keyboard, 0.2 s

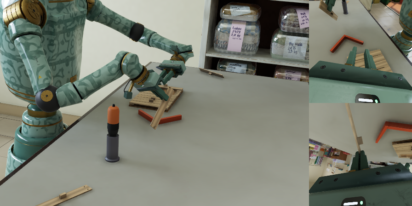R 67 502 1437, 69 67 29, -63 34 70, 2. L 63 522 1708, -50 48 -73, -77 15 62, 24. Base. Camera 643, 2 34 94, 100 -6 0

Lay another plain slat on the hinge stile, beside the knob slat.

R> a2 r8 w12 i4 e6 l3 x2 L> a2 r6 s22 k2 q6 j6
